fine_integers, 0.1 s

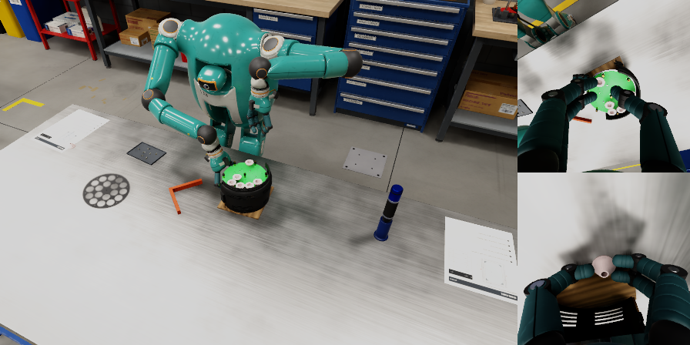R 400 196 3, -2 34 -94, -98 19 9, 21, tips 0 -20 129, 12 19 130, -12 17 130. L 340 298 252, 1 0 -100, 47 89 0, 18, tips 0 18 145, 12 -17 147, -12 -17 147. Base. Camera 1307 725 1007, -68 -30 -67, -40 91 -1
40039,19604,301,-18306,22574,4185,2129,0,-2045,12851,1152,1899,13007,-1151,1689,13028,34031,29797,25246,7515,30442,-17,1787,0,1811,14528,1151,-1669,14677,-1151,-1702,14656,0,0,0

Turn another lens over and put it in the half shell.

39947,19566,502,-18295,22578,4213,1760,0,-1928,12852,1152,1710,12944,-1151,1496,12902,34045,29799,25225,7515,30445,-23,1770,0,1823,14527,1151,-1682,14672,-1152,-1715,14651,5,16,0
